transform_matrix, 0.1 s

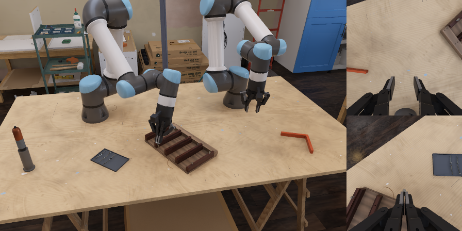R 494 -123 884, 30 -26 -92, -64 -77 1, 2. L 430 330 951, 0 0 -100, -26 -97 0, 40. Camera 1469 -268 1615, -83 18 -53, 20 98 1
right matrix: 0.708 -0.642 0.296 0.494 -0.587 -0.767 -0.260 -0.123 0.393 0.010 -0.919 0.884; gripper: 0.002
left matrix: 0.966 -0.259 0.003 0.430 -0.259 -0.966 -0.002 0.330 0.003 0.001 -1.000 0.951; gripper: 0.040

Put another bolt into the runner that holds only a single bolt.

right matrix: 0.615 -0.608 0.502 0.500 -0.474 -0.794 -0.380 -0.067 0.630 -0.004 -0.777 0.884; gripper: 0.000
left matrix: 0.966 -0.259 0.003 0.430 -0.259 -0.966 -0.004 0.330 0.004 0.003 -1.000 0.951
